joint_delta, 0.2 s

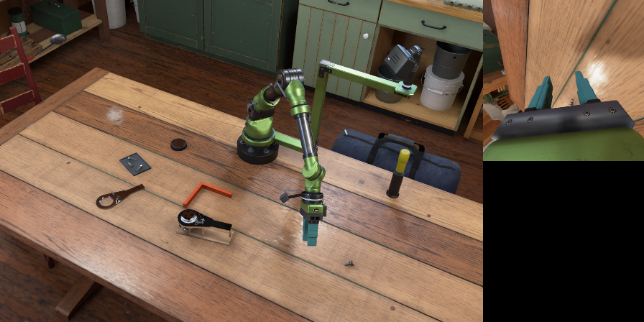R joints -53 35 -6 96 -31 23 -61, 403 395 90, 48 25 -84, -67 -51 -54, 46. Camera 1486 705 1348, -67 -35 -65, -49 87 3

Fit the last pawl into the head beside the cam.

R473519503482416494460500
